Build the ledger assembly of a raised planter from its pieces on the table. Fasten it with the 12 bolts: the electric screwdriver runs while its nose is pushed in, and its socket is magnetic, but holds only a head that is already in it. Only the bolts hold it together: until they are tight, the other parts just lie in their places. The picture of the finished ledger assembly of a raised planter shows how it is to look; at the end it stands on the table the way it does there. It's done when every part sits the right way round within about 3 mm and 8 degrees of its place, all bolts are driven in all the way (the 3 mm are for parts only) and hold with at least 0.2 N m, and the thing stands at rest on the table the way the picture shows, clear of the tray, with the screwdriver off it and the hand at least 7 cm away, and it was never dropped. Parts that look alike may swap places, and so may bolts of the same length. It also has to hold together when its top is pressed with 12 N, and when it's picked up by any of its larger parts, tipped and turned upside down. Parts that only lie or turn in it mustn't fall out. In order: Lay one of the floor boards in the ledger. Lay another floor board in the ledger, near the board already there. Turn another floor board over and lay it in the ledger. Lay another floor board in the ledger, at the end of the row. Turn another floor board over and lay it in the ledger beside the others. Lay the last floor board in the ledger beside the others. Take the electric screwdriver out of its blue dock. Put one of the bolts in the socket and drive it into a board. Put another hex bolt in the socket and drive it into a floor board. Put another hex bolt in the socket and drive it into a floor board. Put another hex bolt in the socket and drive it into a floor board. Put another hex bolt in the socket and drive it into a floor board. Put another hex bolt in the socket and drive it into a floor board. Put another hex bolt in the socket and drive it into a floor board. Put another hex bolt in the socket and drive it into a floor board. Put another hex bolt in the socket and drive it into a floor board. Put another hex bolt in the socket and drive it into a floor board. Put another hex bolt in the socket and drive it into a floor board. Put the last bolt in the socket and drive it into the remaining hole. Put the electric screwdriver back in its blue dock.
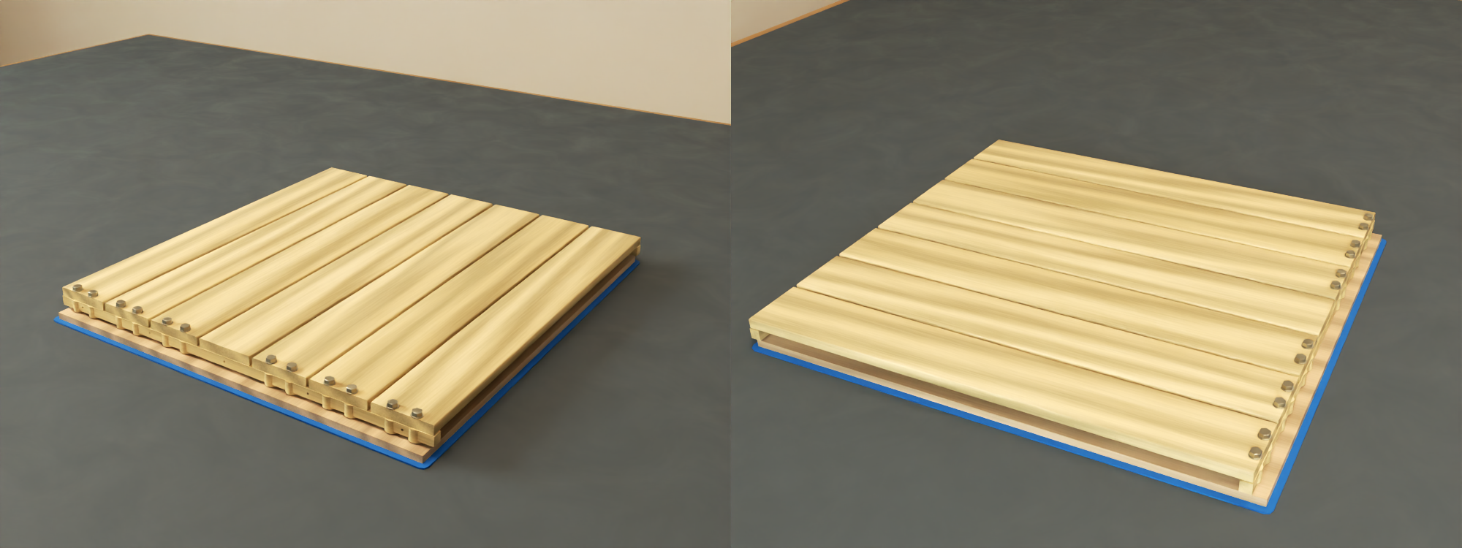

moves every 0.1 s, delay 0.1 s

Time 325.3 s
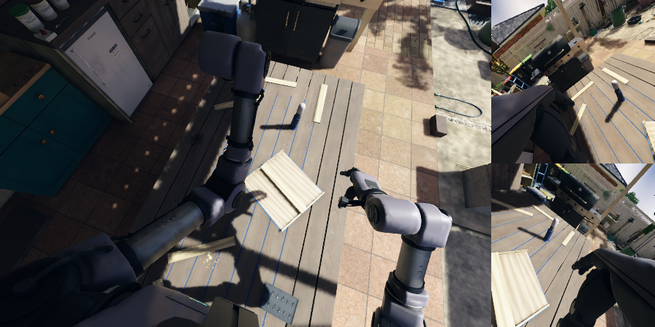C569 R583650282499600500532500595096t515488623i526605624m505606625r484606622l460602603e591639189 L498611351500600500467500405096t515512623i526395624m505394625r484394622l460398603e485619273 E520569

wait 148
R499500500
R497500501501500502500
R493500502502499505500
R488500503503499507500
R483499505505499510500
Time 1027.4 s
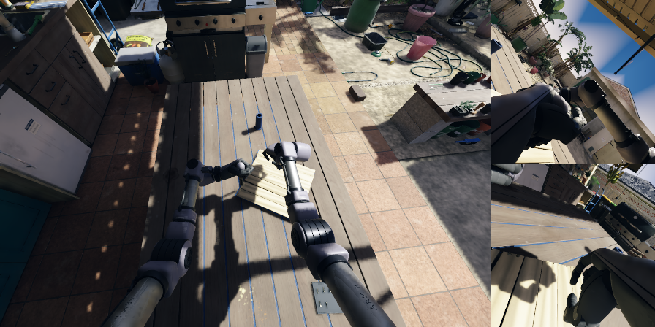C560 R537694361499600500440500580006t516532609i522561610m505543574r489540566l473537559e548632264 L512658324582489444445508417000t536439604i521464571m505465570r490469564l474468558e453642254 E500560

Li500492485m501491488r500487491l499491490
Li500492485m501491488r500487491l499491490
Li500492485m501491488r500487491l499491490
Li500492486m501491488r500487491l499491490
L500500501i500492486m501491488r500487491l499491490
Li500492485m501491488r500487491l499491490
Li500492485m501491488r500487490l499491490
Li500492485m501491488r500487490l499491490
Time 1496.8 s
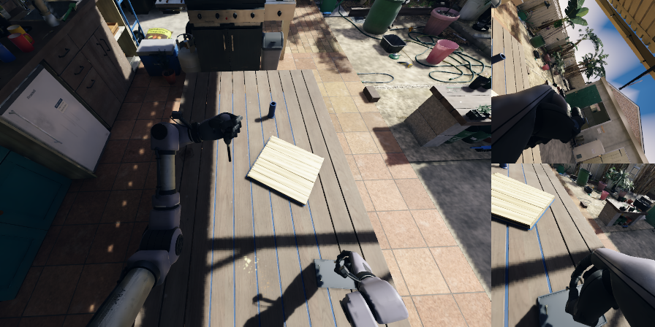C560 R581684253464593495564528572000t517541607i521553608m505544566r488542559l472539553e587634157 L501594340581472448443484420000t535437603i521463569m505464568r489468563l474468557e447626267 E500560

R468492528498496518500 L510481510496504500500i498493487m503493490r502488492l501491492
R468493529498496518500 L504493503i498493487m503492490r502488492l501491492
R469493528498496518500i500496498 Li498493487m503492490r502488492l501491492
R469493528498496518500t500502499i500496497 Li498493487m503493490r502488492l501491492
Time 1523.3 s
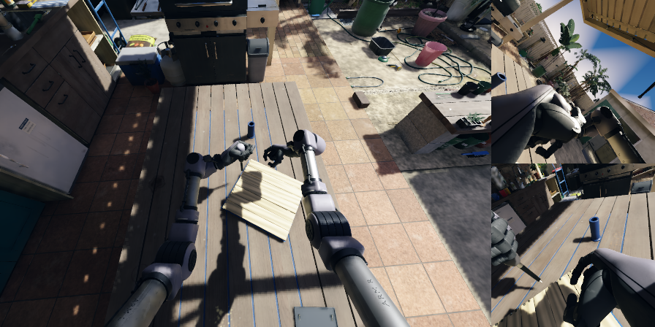C560 R526676353442569457470531590006t516532608i522561609m505544574r489540566l473537559e554625272 L511644344595489471472508404000t535437603i521463569m505464568r489468563l474467557e453640255 E500560

R505508511512495488500 L499514500i498492488m504493490r502488492l501491492
R506508511512495488500 Li498493487m504493490r502488492l501491492
R506509510512496488500 Li498493487m504493490r502488492l501491492
R505510510512496487500 Li498493487m504493490r502488492l501491492
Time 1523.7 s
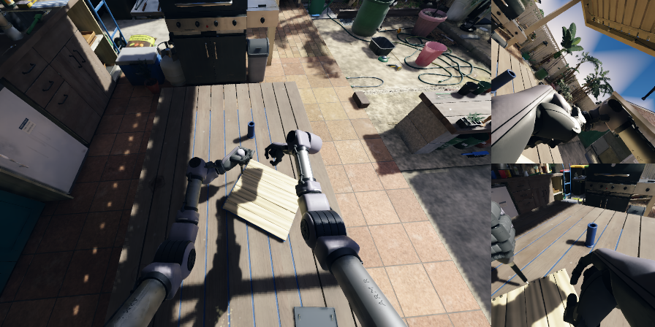C560 R530681359462587469468519593006t516532608i522561609m505544574r489540566l473537559e550625272 L511651344596489473474508404000t535437603i521463569m505464568r489468563l474467557e453640255 E500560

R505509510512495487500 Li498492487m504492490r502488492l501491492
R506509510512495487500 Li498492487m504492490r502488492l501491492
R506510510512495488500 L501499501501500501500i498492487m504493490r502488492l501491492
R506511510512495488500 Li498493487m504493490r502488492l501491492
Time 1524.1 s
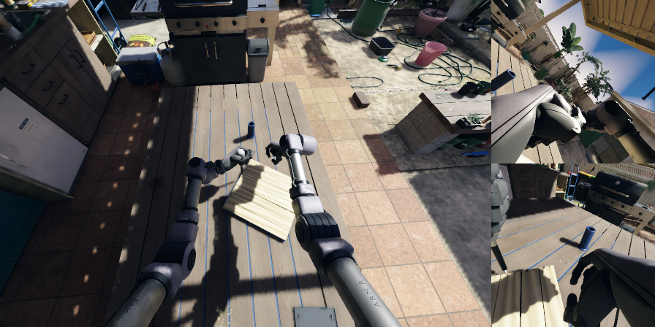C560 R532685364479596482464510593006t516532608i522561609m505544574r489540566l473537559e547626271 L511651344596489473474507404000t535437603i521463569m505464568r489468563l474467557e453640255 E500560

R506510510512495488500 Li498493487m504493490r502488492l501491492
R505509508511496489500 Li498492487m504492490r502488493l501491492
R503505505507498493500 Li498492487m504492490r502488493l501491492
Li498492488m504493490r502488492l501491492
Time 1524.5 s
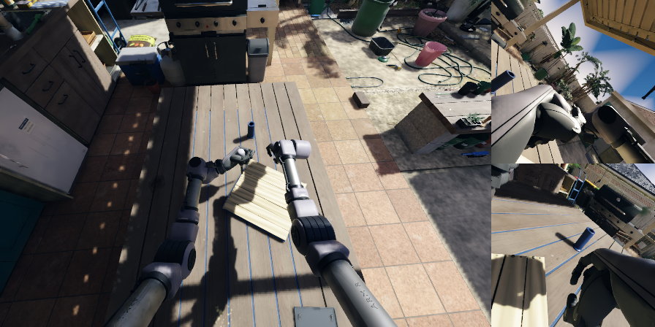C560 R536689368497600498459500591006t516532608i522561609m505544574r489540566l473537559e545627269 L511651345596490473474508404000t535437603i521463569m505464568r489468563l474467557e453640256 E500560

Li498493487m504493490r502488492l501491492
Li498493487m504493490r502488492l501491492
Li498493487m504493490r502488492l501491492
R500500500 Li498492487m504493490r502488492l501491492
Li498492487m504493490r502488492l501491492
Li498492488m504493490r502488492l501491492
Li498492488m504493490r502488492l501491492
Li498493487m504493490r502488492l501491492
Li498493487m504493490r502488492l501491492
Li498493487m504493490r502488492l501491492
Li498492487m504492490r502488492l501491492
Li498492487m504492490r502488492l501491492
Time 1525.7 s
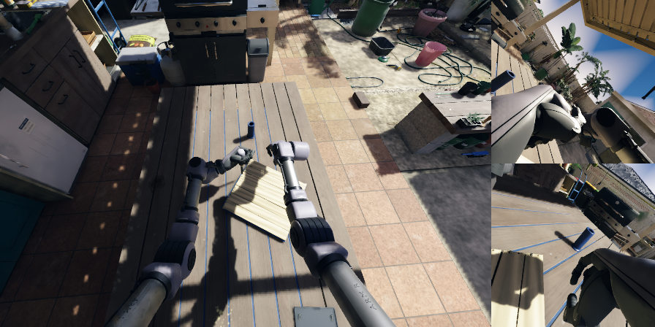C560 R536690369499600500458499591006t516532608i522561609m505544574r489540566l473537559e544628269 L511651345596490473474508404000t535437603i521463569m505464568r489468563l474467557e453640256 E500560

Li498492487m504493490r502488492l501491491
Li498493487m504493490r502488492l501491491
Li498493487m504493490r502488492l501491492
Li498492488m504492490r502488492l501491492
Li498492488m504492490r502488492l501491492
Li498492488m504493490r502488492l501491492
Li498493487m504493490r502488492l501491492
Li498493487m504493490r502488492l501491492
Li498493487m504492490r502488492l501491492
Li498492487m504492490r502488493l501491492
Li498492487m504493490r502488493l501491492
Li498492488m504493490r502488492l501491492
Li498493487m504493490r502488492l501491492
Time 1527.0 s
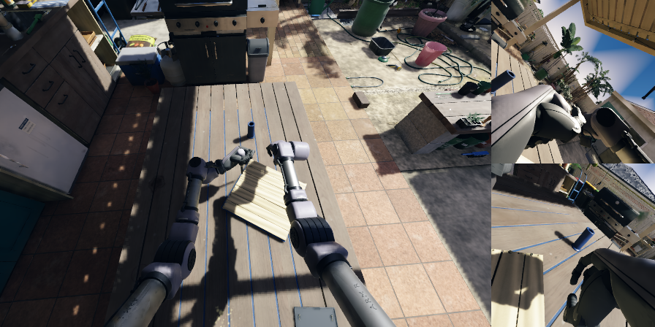C560 R536690369499600500458499591006t516532608i522561609m505544574r489540566l473537559e544627269 L511651345596490473474508404000t535437603i521463569m505464568r489468563l474467557e453640256 E500560

Li498493487m504493490r502488492l501491492
Li498492487m504492490r502488492l501491492
Li498492487m504492490r502488492l501491492
Li498492488m504493490r502488492l501491492
Li498492488m504493490r502488492l501491492
Li498493487m504493490r502488492l501491492
Li498493487m504493490r502488492l501491492
Li498493487m504492490r502488492l501491492
Li498492487m504492490r502488492l501491492
Li498492487m504493490r502488492l501491492
Li498492488m504493490r502488492l501491492
Li498492488m504493490r502488492l501491492
Li498493487m504492490r502488492l501491492
L499501500i498493487m504492490r502488492l501491492
L497504499i498493487m504493490r502488492l501491492
